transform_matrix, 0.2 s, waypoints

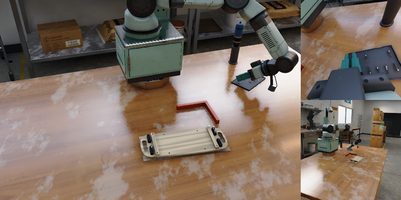R 169 386 797, -64 -44 -63, -47 87 -13, 10. Camera 1178 -361 1541, -77 24 -59, 30 95 0
matrix: -0.612 -0.471 -0.635 0.169 -0.213 0.872 -0.441 0.386 0.761 -0.135 -0.634 0.797; gripper: 0.010

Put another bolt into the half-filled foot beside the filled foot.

matrix: -0.612 -0.476 -0.632 0.169 -0.220 0.870 -0.442 0.386 0.760 -0.132 -0.636 0.793
